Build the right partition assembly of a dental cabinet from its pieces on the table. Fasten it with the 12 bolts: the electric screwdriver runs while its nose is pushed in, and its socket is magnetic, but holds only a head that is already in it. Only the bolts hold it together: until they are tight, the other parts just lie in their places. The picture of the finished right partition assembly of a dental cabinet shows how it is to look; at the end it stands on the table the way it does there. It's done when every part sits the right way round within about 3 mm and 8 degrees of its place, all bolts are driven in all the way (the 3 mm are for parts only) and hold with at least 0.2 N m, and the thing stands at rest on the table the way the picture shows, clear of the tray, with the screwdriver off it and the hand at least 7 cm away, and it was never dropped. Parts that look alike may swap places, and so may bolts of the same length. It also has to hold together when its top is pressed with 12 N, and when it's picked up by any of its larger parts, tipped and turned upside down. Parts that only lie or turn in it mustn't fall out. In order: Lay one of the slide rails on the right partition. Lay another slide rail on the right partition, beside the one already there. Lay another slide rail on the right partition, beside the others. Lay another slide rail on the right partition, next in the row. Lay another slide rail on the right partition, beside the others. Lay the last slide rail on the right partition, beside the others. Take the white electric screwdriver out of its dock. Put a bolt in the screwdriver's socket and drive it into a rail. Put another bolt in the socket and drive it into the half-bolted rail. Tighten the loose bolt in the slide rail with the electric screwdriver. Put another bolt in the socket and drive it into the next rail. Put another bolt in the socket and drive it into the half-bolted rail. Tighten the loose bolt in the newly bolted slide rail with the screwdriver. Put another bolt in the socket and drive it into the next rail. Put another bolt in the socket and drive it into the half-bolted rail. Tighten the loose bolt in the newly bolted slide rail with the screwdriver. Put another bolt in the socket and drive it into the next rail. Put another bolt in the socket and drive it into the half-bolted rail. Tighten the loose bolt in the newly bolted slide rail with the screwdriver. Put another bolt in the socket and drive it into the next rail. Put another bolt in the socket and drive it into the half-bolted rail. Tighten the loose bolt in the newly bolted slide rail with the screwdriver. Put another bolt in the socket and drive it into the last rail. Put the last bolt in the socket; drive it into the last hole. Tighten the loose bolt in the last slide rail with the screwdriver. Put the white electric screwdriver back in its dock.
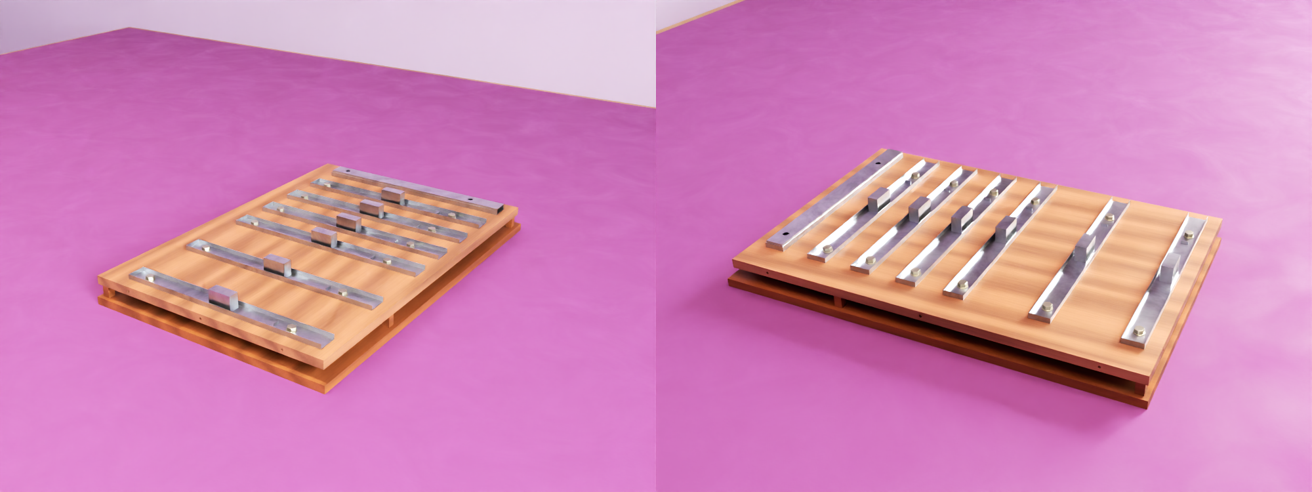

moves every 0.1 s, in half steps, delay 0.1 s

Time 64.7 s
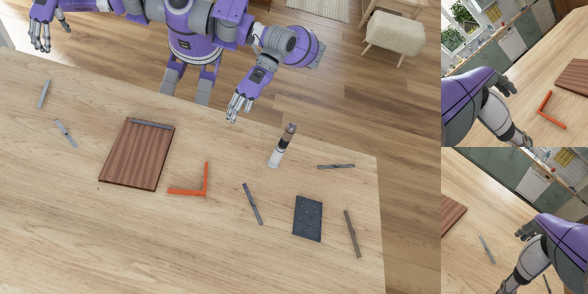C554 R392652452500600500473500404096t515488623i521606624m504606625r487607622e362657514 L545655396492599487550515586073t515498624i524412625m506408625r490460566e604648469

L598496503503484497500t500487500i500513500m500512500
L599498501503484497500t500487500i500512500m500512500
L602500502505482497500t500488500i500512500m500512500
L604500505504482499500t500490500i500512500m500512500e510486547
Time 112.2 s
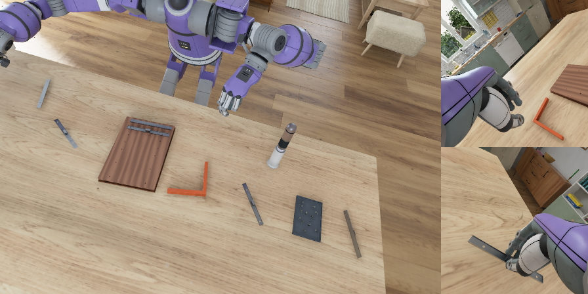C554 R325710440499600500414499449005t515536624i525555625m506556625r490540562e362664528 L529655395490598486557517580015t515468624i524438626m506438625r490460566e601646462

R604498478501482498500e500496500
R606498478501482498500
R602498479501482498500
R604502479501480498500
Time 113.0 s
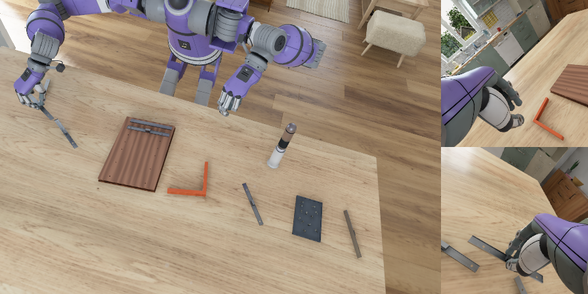C554 R373710431500600500434500425005t515536624i525555625m506556625r490540562e364671521 L529655395490598486557517580015t515468624i524438626m506438625r490460566e601646462

R600500478501482498500
R603500481501480498500
R603500481500482500500
R606500478500482500500
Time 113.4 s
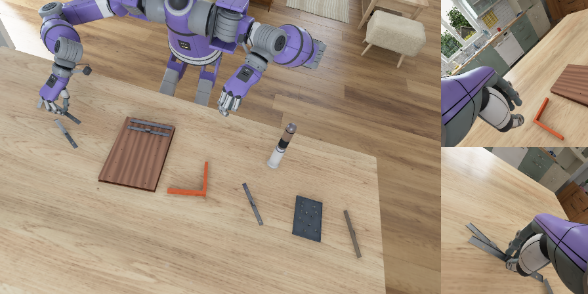C554 R392710427500600500443500418005t515536624i525555625m506556625r490540562e367677509 L529655395490598486557517580015t515468624i524438626m506438625r490460566e601646462

R607500476501482498500
R602502479501480498500t501505499e533524433
R604502479500480500500
R599502480500482500500
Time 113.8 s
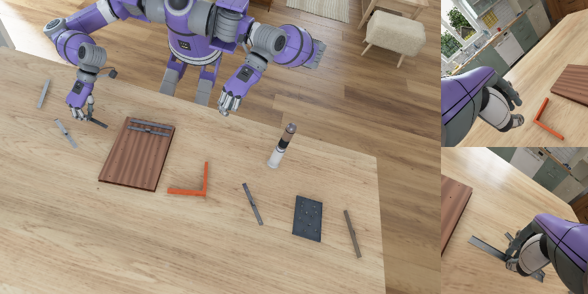C554 R414710422500600500455500411005t515536624i525555625m506556625r490540562e375684494 L529655395490598486557517580015t515468624i524438626m506438625r490460566e601646461

R602502479500482500500
R600502478500480500500e552514437
R598502478499480497500
R597504479499482497500
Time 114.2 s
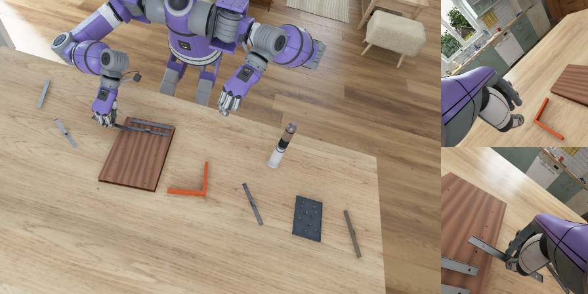C554 R436711418500600500468500405004t515536625i525555625m506556625r490540562e386687480 L529655395490598486557517580015t515468624i524438626m506438625r490460566e601646462

R597504481500482500500
R588502483500484500500e555502449
R572506486500486500500
R556512489498490499500
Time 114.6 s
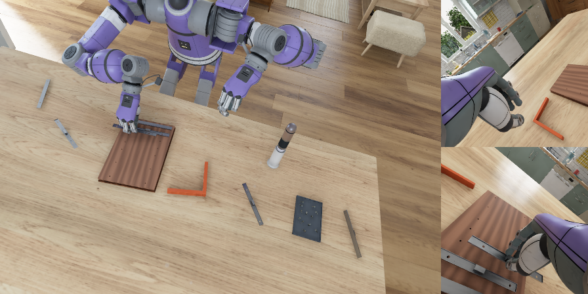C554 R456712414500600500480500402004t515536625i525555625m506556625r490540562e398689470 L529655395490598486557517580015t515468624i524438626m506438625r490460566e601646461

R534514492498494499500
R516516497
R503512497
hold
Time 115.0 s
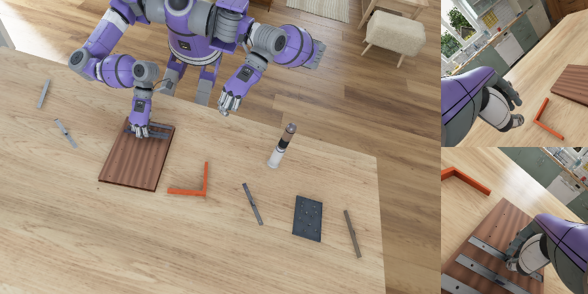C554 R462715412500600500484500401004t515536625i525555625m506556625r490540562e401691468 L529655395490598486557517580015t515468624i524438626m506438625r490460566e601646461

R500502500
hold
hold
hold
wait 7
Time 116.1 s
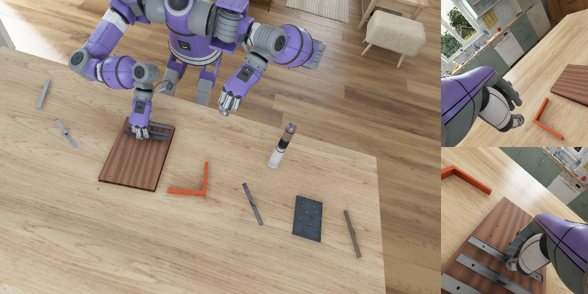C554 R462715412500600500484500401004t515536625i525555625m506556625r490540562e401691469 L529655395490598486557517580015t515468624i524438626m506438625r490460566e601646461

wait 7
R500504500
R498506499500502500500
R498508499
R498508499500502500500
R498508499500502500500
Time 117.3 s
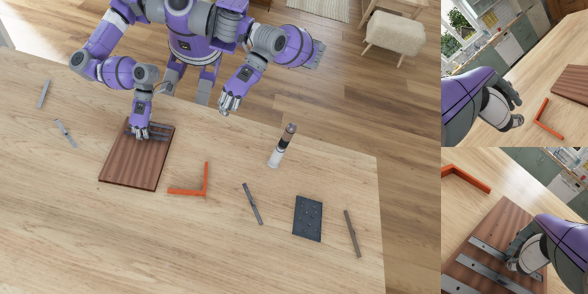C554 R462716412500600500483500401004t515536625i525555625m506556625r490540562e401691469 L529655395490598486557517580015t515468624i524438626m506438625r490460566e601646461

R498508499500502500500
R498508499500502500500
R498506499
R500504500
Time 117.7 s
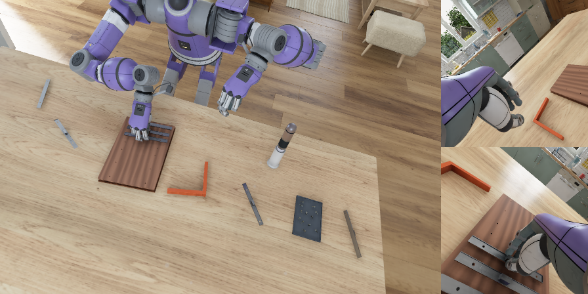C554 R461718412500600500481500402004t515536625i525555625m506556625r490540562e401692470 L529655395490598486557517580015t515468624i524438626m506438625r490460566e601646461

R500504500
hold
R500500500
hold
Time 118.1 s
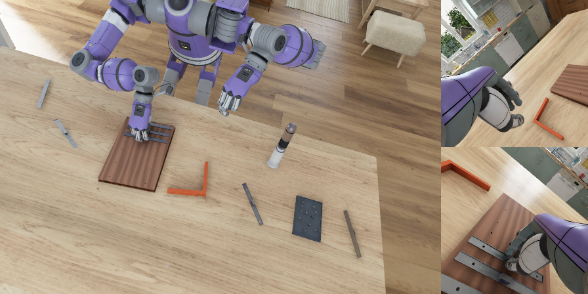C554 R461718412500600500481500402004t515536625i525554625m506556625r490540562e401692470 L529655395490598486557517580015t515468624i524438626m506438625r490460566e601646461

hold
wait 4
Rt500504499i499498500m500499499
Rt500501500i500499500m500499500
R498500499t500499500i500501500m500501500
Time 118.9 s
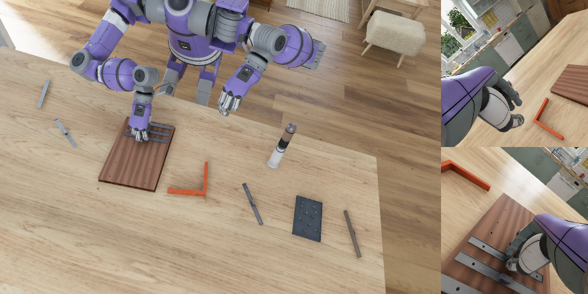C554 R461718412500600500481500402005t515536625i524555626m506556625r490540562e401692470 L529655395490598486557517580015t515468624i524438626m506438625r490460566e601646461

Rt500498500i500502500m500502500
Rt500498500i500503500m500503500
Rt500496500i500507500m500505500r500500502
Rt500498500r500500503
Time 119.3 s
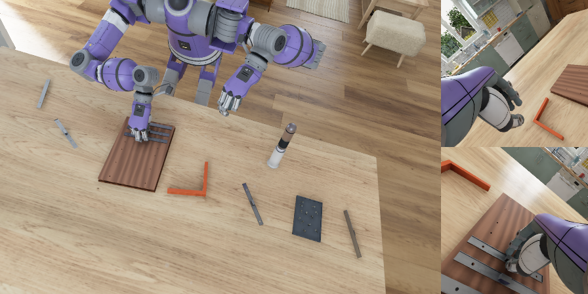C554 R461718412500600500481500402010t515533625i524558626m506559625r490540562e401692470 L529655395490598486557517580015t515468624i524438626m506438625r490460566e601646461

Rm500503500r500500503
Ri499501500r500500502
Rr500500502
hold
hold
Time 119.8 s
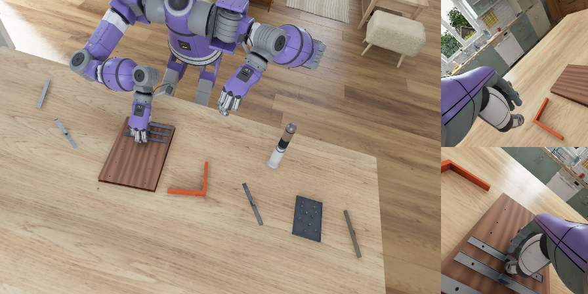C554 R461718412500600500481500402015t515532625i523562626m506562625r490540566e401692470 L529655395490598486557517580015t515468624i524438626m506438625r490460566e601646461

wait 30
R500498500
R500494500
R500486500
R497480501
R487476502500502500500t500496500i500504500m500504500
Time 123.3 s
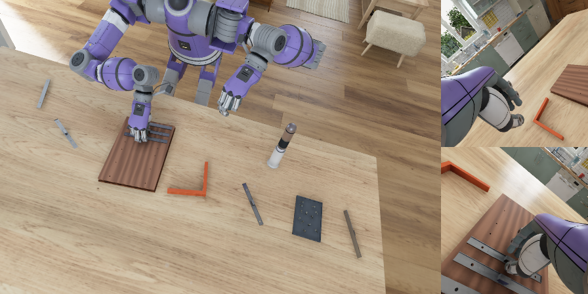C554 R461716412500600500481500402015t515532625i523562626m506562625r490540566e401691469 L529655395490598486557517580015t515468624i524438626m506438625r490460566e601646461

R472474501500506500500
R451480503500512500500
R431492505500518500500
R413500507500522500500
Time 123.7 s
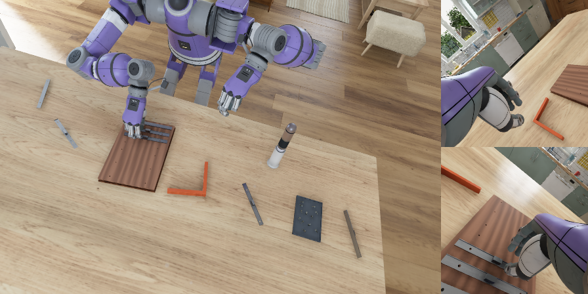C554 R453712413500600500475500403022t515528625i523565626m506566625r490540566e396690472 L529655395490598486557518580015t515468624i524438626m506438625r490460566e601646461

R403502508500524500500e445490545
R396506508502524501500
R396506508502524501500
R398504509500524500500
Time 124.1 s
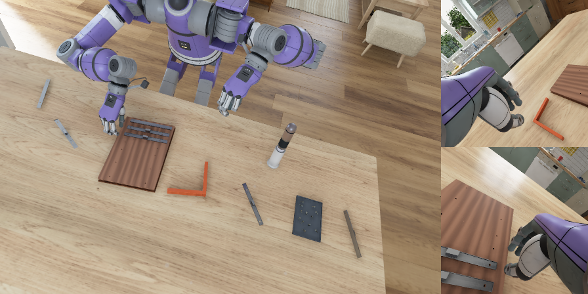C554 R432713414500600500458500409023t515528625i524565626m506566625r490540566e384688483 L529655395490598486557518580015t515468624i524438626m506438625r490460566e601646462

R400502509500524500500
R400504509500524500500e459482548
R398506509499526502500
R400506509499524502500
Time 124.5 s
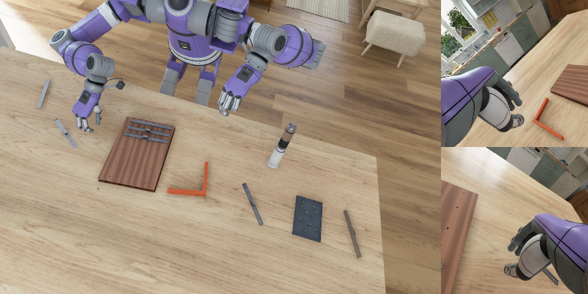C554 R410714416501600500443500418023t515528625i524565626m506566625r490540566e376685493 L529655395490598486557518580015t515468624i524438626m506438625r490460566e601646461

R403506512500524500500
R410508512500522500500
R424512508500518500500
R448510504502512501500e489488520
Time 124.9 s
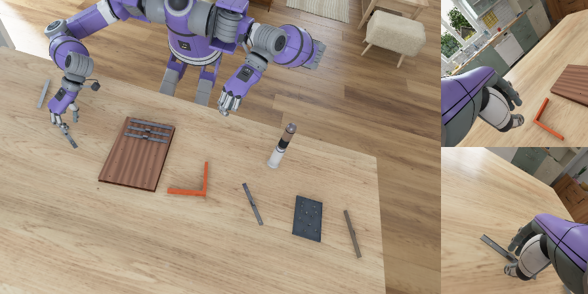C554 R390715418501600500430500429023t515528625i523566626m506566625r490540566e371683502 L529655395490598486557518580015t515468624i524438626m506438625r490460566e601646461

R470506503499508502500
R487502500499504502500
hold
hold
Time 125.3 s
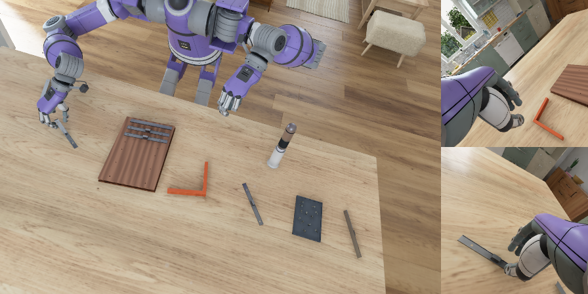C554 R384716419500600500426500433023t515528625i523566626m506566625r490540566e370682503 L529655395490598486557517580015t515468624i524438626m506438625r490460566e601646462

hold
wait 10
R500502500
R503506499
R506508496
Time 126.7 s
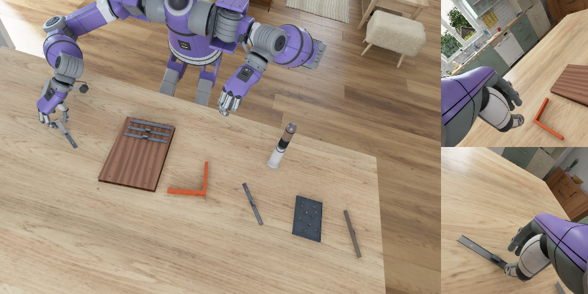C554 R384717419500600500426500433023t515528625i523566626m506566625r490540566e370682503 L529655395490598486557517580015t515468624i524438626m506438625r490460566e601646462

R506508496
R504508495
R504508495500502500500
R504508493
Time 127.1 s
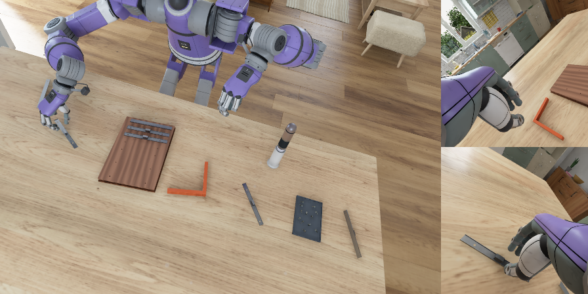C554 R385718418500600500426500433023t515528625i523566626m506566625r490540566e371683502 L529655395490598486557517580015t515468624i524438626m506438625r490460566e601646462

R506508496
R506508496
R506508496
R504508495
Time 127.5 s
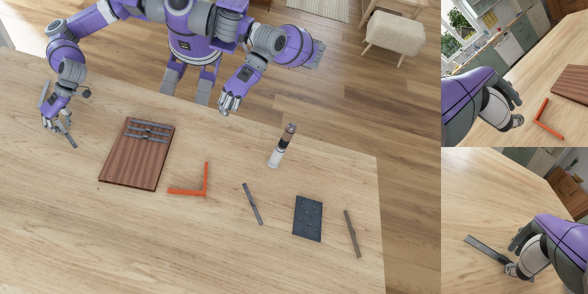C554 R387720417500600500426500433023t515528625i523566626m506566625r490540566e372684501 L529655395490598486557517580015t515468624i524438626m506438625r490460566e601646462

R504508495
R506508494
R506508494500502500500
R505508497
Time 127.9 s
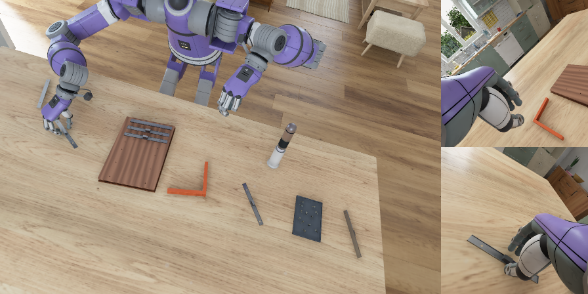C554 R388722415500600500426500433023t515528625i523566626m506566625r490540566e373685499 L529655395490598486557517580015t515468624i524438626m506438625r490460566e601646462

R503508499
R500508500
R498506499
R498506499
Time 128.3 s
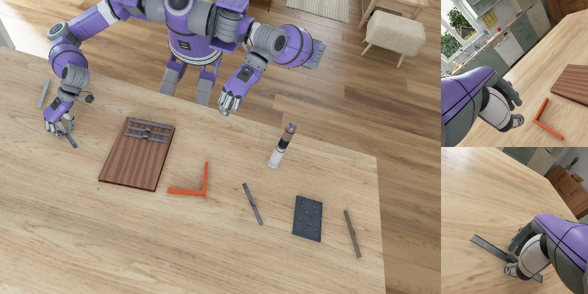C554 R388724415500600500425500434023t515528625i523566626m506566625r490540566e374686499 L529655395490598486557517580015t515468624i524438626m506438625r490460566e601646462

R500506500
R500506500
R500506500
R500500500
Rt501501500
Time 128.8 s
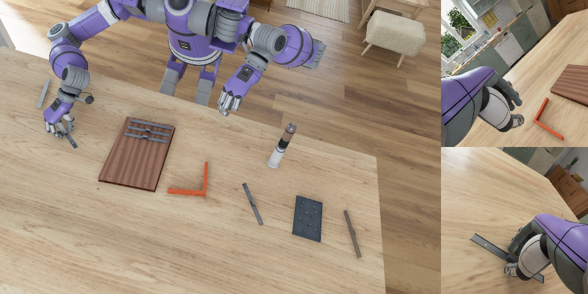C554 R388724415500600500425500434023t515528625i523566626m506566625r490540566e374686499 L529655395490598486557518580015t515468624i524438626m506438625r490460566e601646462

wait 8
Rt500500499
hold
hold
R500498500t500503500i500496500m500496500
Ri500495500m500495500
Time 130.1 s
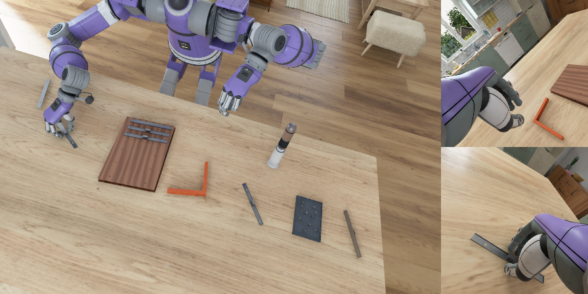C554 R388724415500600500425500434021t515529624i524565626m506565625r490540566e374686499 L529655395490598486557517580015t515468624i524438626m506438625r490460566e601646462

Ri500494500m500495500
Rt500503501i500494500m500495500
Ri500494500m500495500
Rt500504500i500494500m500495500
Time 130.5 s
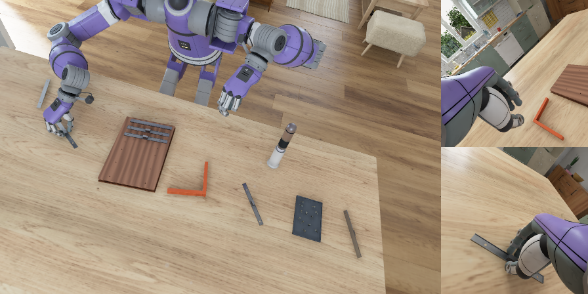C554 R388724415500600500425500434011t515533625i524558626m506558626r490540566e374686499 L529655395490598486557517580015t515468624i524438626m506438625r490460566e601646462

Rt500506500i500499500m500495500
Rt500506500m500495500
Rt500502499i500497499m500499499
Rt500504498i500496499m500498498r500500498
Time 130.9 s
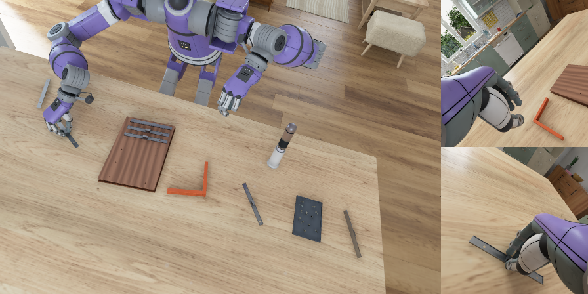C554 R388724415500600500425500434006t515535625i524556626m506555626r490540566e374686499 L529655395490598486557517580015t515468624i524438626m506438625r490460566e601646462

Rr500500497
Rt500506499i499496500m500496499
Rr500500497
Ri499496499
